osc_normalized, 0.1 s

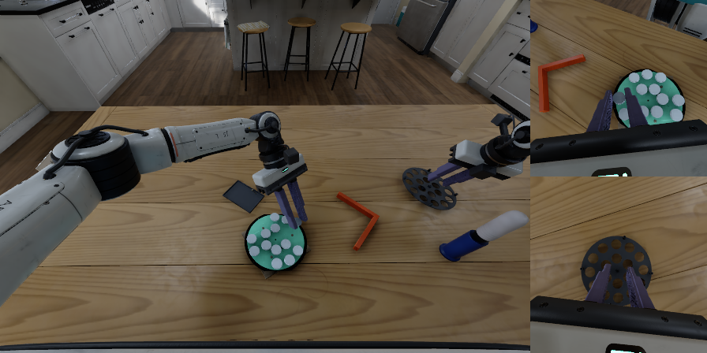R 549 -550 57, 33 -3 -94, -40 -91 -11, 34. L 404 -87 64, -47 -35 -81, -62 78 2, 26. Base. Head 0 50. Camera 147 0 551, 64 0 -77, 0 -100 0

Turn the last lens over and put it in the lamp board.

[0.000, 0.000, 0.000, 0.000, 0.000, 0.000, 0.47, -0.004, 0.002, -0.027, 0.001, -0.003, -0.013, 0.64, 0.000, 0.000, 0.000, 0.000, 0.000]
